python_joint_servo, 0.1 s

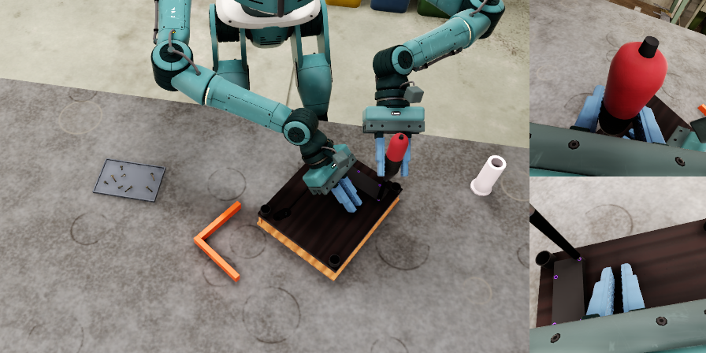R joints 84 8 -93 69 -113 40 26, 627 106 826, 52 51 -68, 70 -71 0, 11. L joints 86 43 -79 102 -141 64 60, 638 162 964, 86 -10 -51, -11 -99 0, 34. Torso joints 260. Base. Camera 1181 -144 1830, -54 6 -84, 10 100 0
right.servo_j([1.464, 0.138, -1.629, 1.196, -1.979, 0.694, 0.456])
right.gripper.move(0.011)
left.servo_j([1.504, 0.748, -1.376, 1.787, -2.461, 1.109, 1.056])
left.gripper.move(0.034)
torso.move(0.260)
base.move(0.000, 0.000, 0.000)

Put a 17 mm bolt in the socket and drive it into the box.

right.servo_j([1.458, 0.132, -1.634, 1.185, -1.972, 0.698, 0.448])
left.servo_j([1.502, 0.747, -1.376, 1.783, -2.462, 1.104, 1.055])
left.gripper.move(0.010)
